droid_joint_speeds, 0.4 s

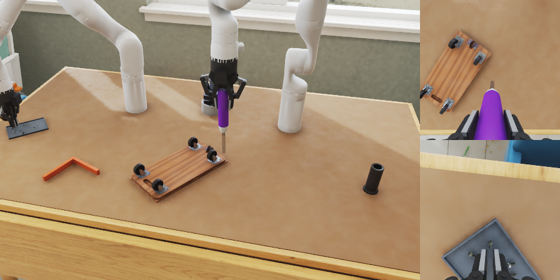R joints -55 43 2 97 -3 40 -25, 330 -735 41, 0 0 -100, -99 -11 0, 7. L joints -2 23 -46 87 17 77 135, 435 122 297, 1 0 -100, 0 100 0, 36. Camera 1430 303 868, -80 -18 -57, -22 98 0

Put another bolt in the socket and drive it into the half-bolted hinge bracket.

[-0.03, 0.02, -0.04, 0.00, 0.05, -0.02, -0.07, 0.90, 0.00, 0.00, 0.00, 0.00, 0.00, 0.00, 0.00, 0.69]
